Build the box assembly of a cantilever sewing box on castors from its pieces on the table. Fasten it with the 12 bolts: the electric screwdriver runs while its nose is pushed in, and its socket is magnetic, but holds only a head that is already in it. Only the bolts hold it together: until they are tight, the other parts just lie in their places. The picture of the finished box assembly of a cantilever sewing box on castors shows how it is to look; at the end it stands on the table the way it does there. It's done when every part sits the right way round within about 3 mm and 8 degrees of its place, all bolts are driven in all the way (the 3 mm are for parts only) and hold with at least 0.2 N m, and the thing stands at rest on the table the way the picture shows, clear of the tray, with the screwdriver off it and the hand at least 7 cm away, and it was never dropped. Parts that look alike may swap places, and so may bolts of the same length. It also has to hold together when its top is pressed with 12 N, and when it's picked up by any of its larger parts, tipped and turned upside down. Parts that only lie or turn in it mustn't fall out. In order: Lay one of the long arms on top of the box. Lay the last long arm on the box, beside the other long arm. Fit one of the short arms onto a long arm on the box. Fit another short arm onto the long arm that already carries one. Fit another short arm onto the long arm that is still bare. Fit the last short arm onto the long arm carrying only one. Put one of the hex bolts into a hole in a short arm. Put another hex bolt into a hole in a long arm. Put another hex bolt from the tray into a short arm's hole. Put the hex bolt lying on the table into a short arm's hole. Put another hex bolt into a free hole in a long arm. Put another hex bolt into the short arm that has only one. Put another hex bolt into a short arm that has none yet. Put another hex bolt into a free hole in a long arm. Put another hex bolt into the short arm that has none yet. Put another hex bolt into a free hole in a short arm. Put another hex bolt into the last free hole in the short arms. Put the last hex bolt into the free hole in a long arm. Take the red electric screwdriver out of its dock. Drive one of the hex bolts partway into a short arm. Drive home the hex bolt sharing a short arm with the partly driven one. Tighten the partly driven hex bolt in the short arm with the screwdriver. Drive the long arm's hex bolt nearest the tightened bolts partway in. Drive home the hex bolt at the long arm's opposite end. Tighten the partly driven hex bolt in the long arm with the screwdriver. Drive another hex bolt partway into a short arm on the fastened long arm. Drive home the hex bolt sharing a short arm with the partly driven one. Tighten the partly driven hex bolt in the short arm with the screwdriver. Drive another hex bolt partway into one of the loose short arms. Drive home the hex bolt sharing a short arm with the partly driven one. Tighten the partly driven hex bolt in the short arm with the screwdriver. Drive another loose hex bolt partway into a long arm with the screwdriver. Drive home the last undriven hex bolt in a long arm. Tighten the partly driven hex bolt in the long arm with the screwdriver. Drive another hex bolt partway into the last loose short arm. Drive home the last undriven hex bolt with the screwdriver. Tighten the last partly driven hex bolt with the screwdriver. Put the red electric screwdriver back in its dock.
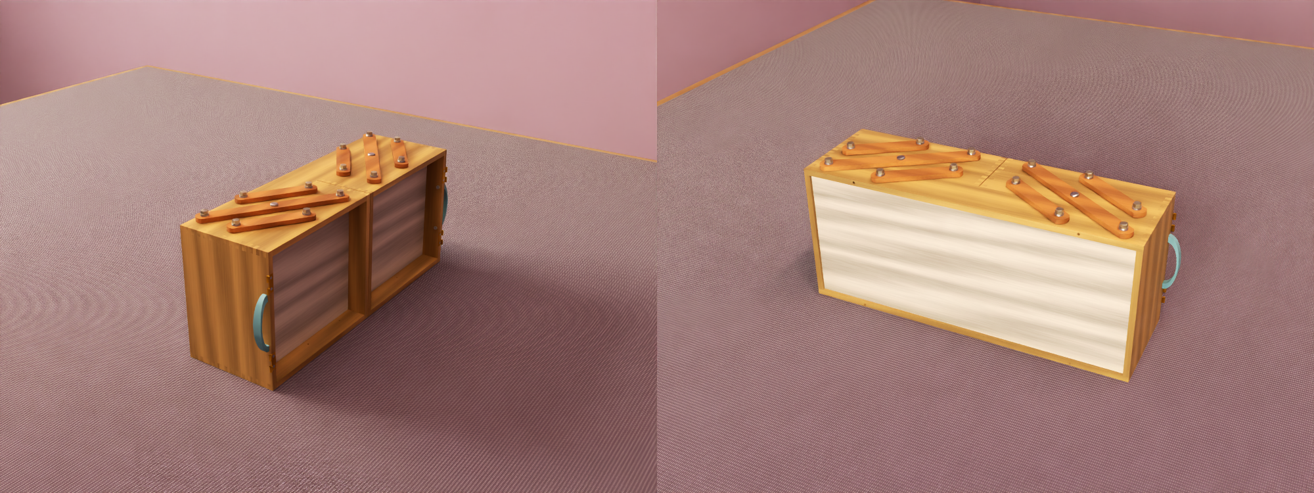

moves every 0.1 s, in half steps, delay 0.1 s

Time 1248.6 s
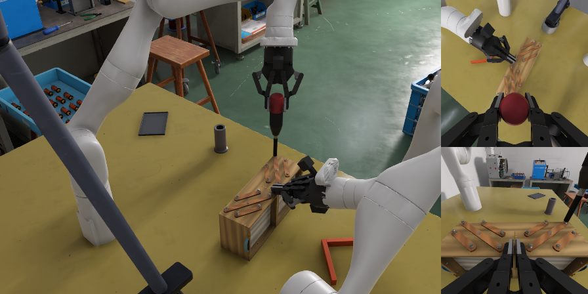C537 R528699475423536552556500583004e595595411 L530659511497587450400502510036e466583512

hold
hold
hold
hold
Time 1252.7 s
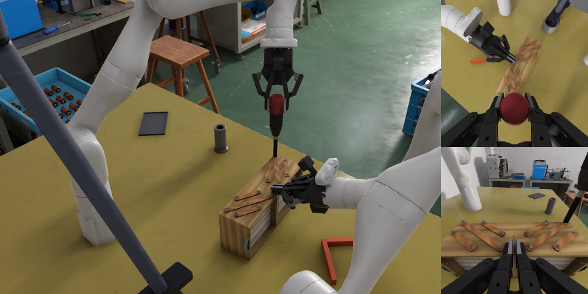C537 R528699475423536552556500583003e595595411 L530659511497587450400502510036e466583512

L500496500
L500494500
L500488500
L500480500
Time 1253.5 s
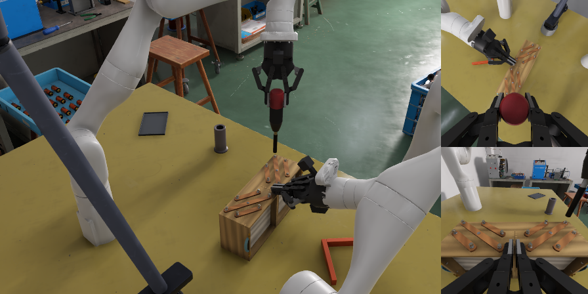C537 R528699475423536552556500583004e595595411 L530654510497586450400502509036e465583511

R500508497 L502484448
L501490436
L501494430
L500492427
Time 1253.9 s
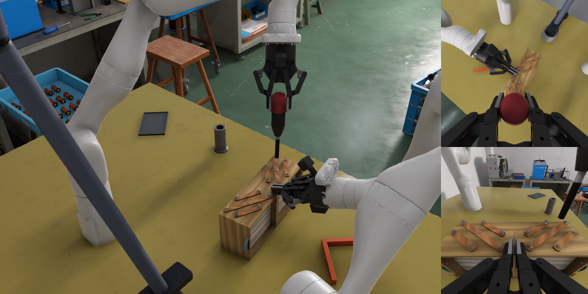C537 R528699475423536552556500583004e595595411 L531652498496586450400501510036e463579506

L498492433
L498492443
L497494458
L499496472
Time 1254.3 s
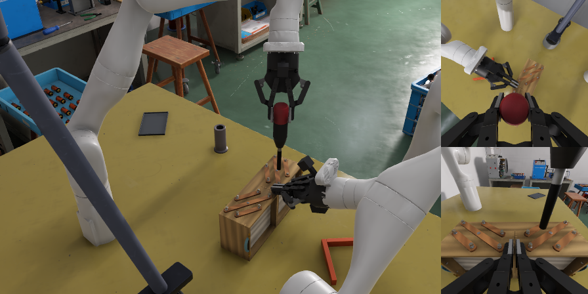C537 R528699475423536552556500583004e594595411 L530651485497586450400502510036e460575499

L501498486
L500498493
L501498496
L501498496
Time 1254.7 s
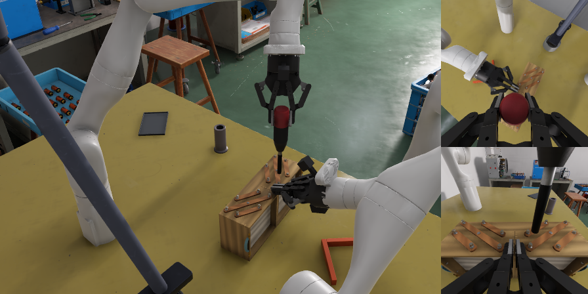C537 R528699475423536552556500583004e594595411 L530651482497586450400502510036e460574497

hold
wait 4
R500510497
hold
hold
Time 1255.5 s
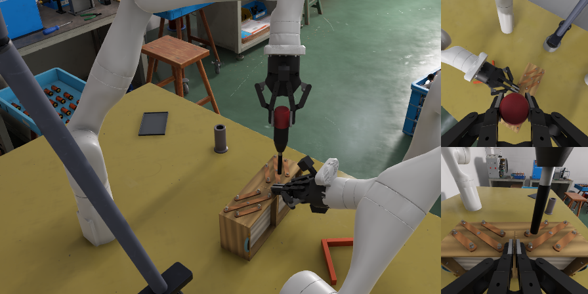C537 R528699475423536552556500583004e594595411 L530651481497586450400502510036e460574497

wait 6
R501508498
R500510497
R500508497
R500510497
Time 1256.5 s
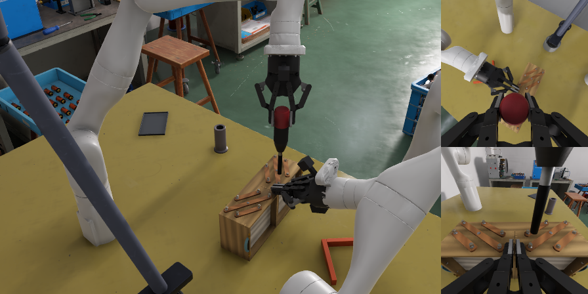C537 R528699475423536552556500583004e595595411 L530651481497586450400502510036e460574497

hold
hold
hold
hold
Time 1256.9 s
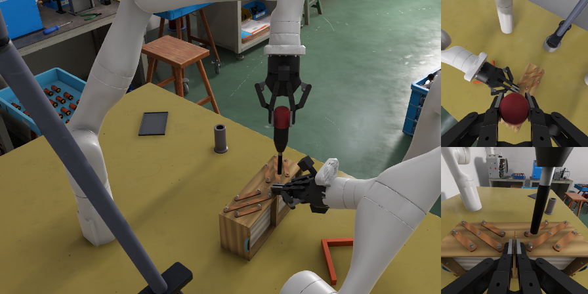C537 R528699475423536552556500583003e595595411 L530651481497586450400502510036e460574497

hold
hold
hold
hold
hold
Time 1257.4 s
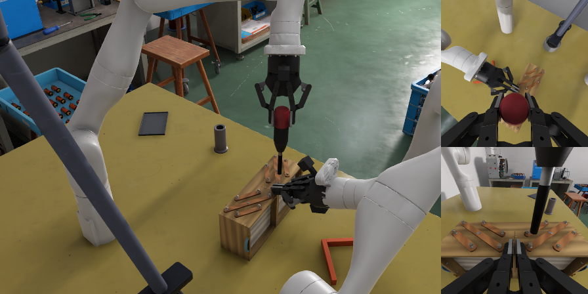C537 R528699475423536552556500583004e595595411 L530651481497586450400502510036e460574497

hold
hold
hold
hold
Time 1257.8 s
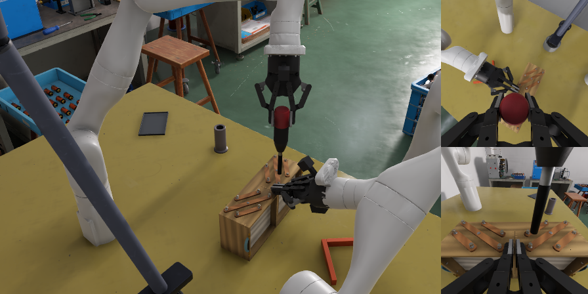C537 R528699475423536552556500583004e595595411 L530651481497586450400502510036e460574497

hold
hold
hold
hold
hold
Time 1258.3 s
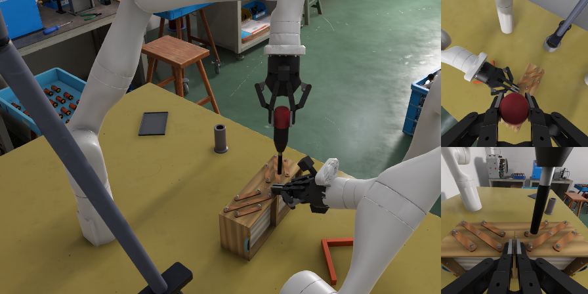C537 R528699475423536552556500583003e595595411 L530651481497586450400502510036e460574497

hold
hold
hold
R501508498
R501510498
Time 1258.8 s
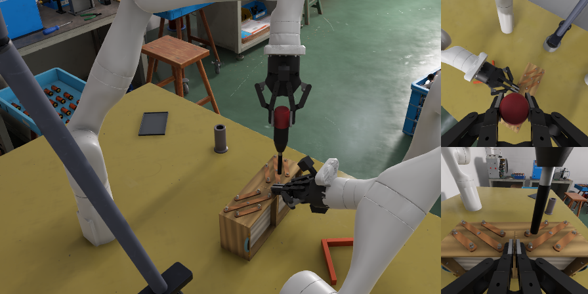C537 R528699475423536552556500583003e595595411 L530651481497586450400502510036e460574497

hold
hold
hold
hold
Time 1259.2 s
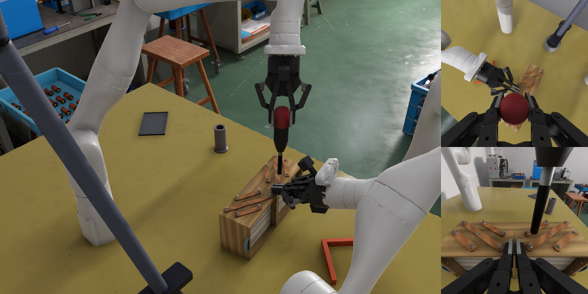C537 R528699475422536552556500583003e595595411 L530651481497586450400502510036e460574497

R500510497
hold
hold
hold
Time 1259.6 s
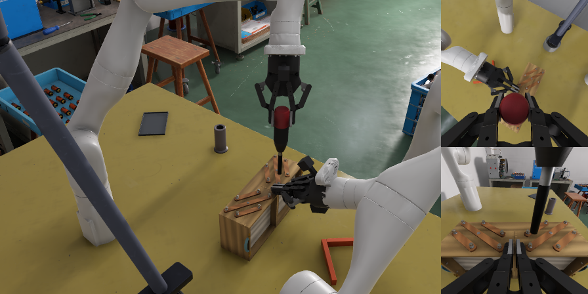C537 R528699475423536552556500583003e595595411 L530651481497586450400502510036e460574497

L499502502
L499508502
L500512500
L500512500
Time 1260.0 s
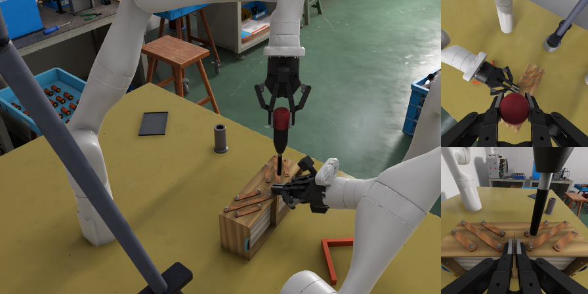C537 R528699475423536552556500583004e595595411 L530652481496586450400502510036e460574497

L500512500
L500512500
L499514502
L499512502
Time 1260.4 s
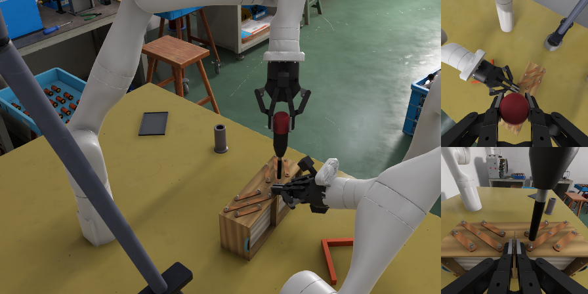C537 R528699475423536552556500583004e595595411 L530655481496586450400502510036e460574497

L499512502
L500512500
R501508498 L500510500
R500510497
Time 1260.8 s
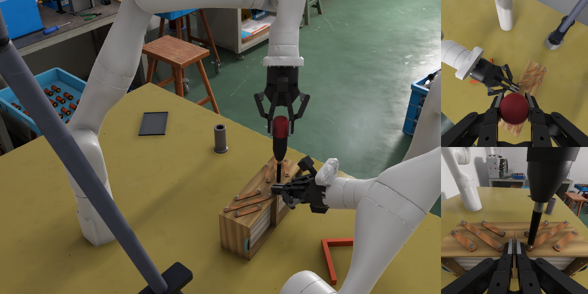C537 R528699475423536552556500583004e595595411 L530658481496586450400502510036e460574497

R501508498
R500510497
R501508498
R500512497
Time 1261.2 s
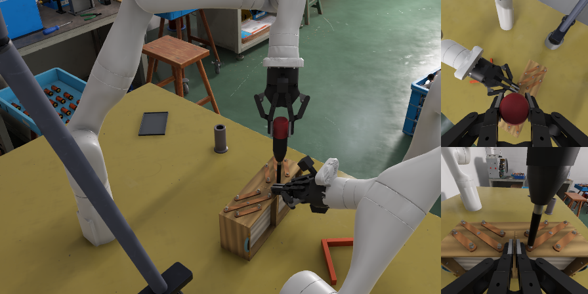C537 R528699475423536552556500583004e594595411 L530658482496586450400502510036e460574497

R501508498
R500510497
R501508498
R500510497
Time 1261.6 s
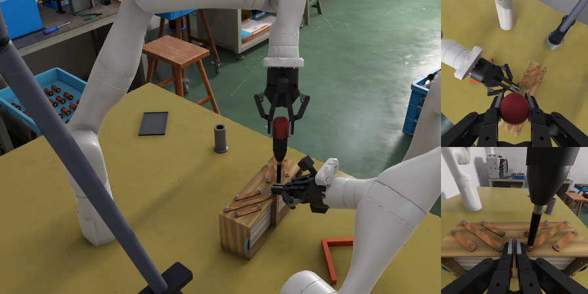C537 R528699475423536552556500583003e595595411 L530658482496586450400502510036e460574497

hold
hold
R500508497
R500510497
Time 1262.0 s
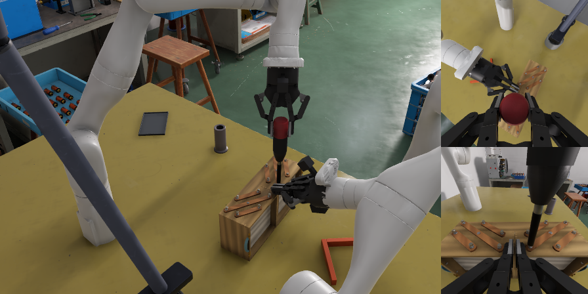C537 R528699475423536552556500583004e595595411 L530658482497586450400502510036e460574497

R501506498
R500510497
L500500500
hold
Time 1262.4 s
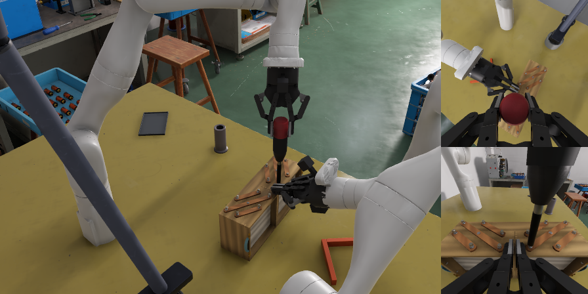C537 R528699475423536552556500583004e594595411 L530658482497586450400502510036e460574497

L502502501
hold
R500508497
L500500500
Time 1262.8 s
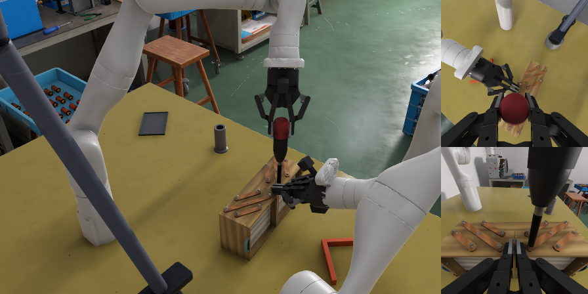C537 R528699475423536552556500583004e595595411 L530659482496586450400502510036e461575497

hold
hold
hold
hold
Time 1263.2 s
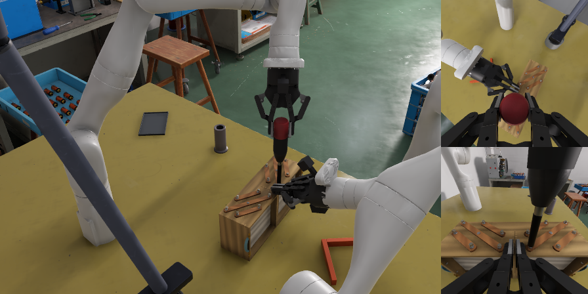C537 R528699475423536552556500583004e594595411 L530659482497586450400502510036e461575497

R501506498
R500508497
hold
hold
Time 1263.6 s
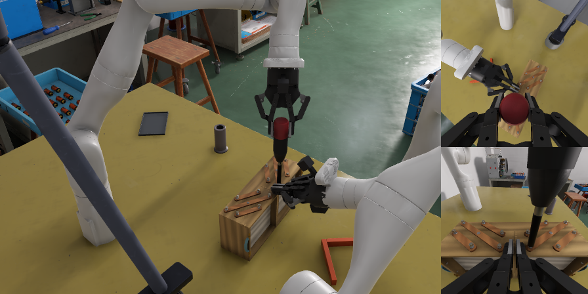C537 R528699475423536552556500583004e594595411 L530659482497586450400502510036e461575497

hold
hold
R500510497
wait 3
L500502500
L500506500
L500512500
hold
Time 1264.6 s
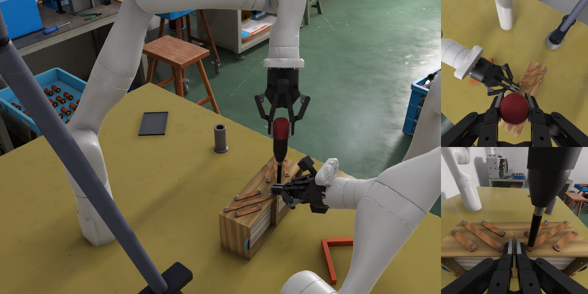C537 R528699475423536552556500583004e595595411 L530659482497586450400502510036e461575497

hold
L499508502
hold
hold
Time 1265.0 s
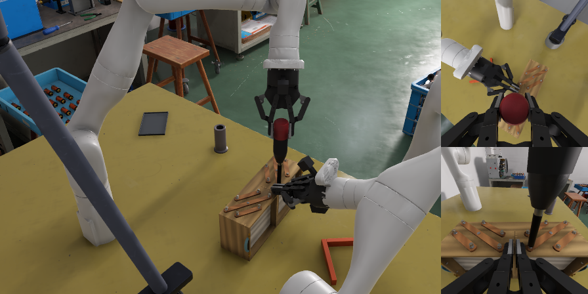C537 R528699475423536552556500583004e595595411 L530659482497586450400502510036e461575497

R501506498 L500508500502500501500
R501508498
R500510497
R501508498
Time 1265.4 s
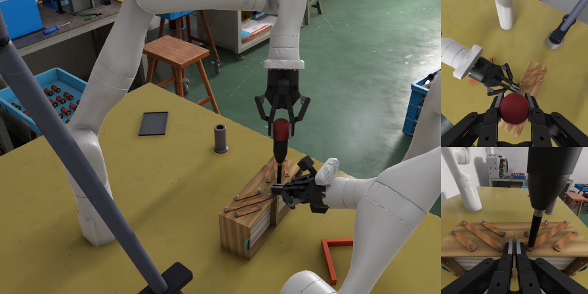C537 R528699475423536552556500583004e594595411 L530659481496586450400501510036e461575497

R500510497
R501508498
R500510497 L499508502
R501508498
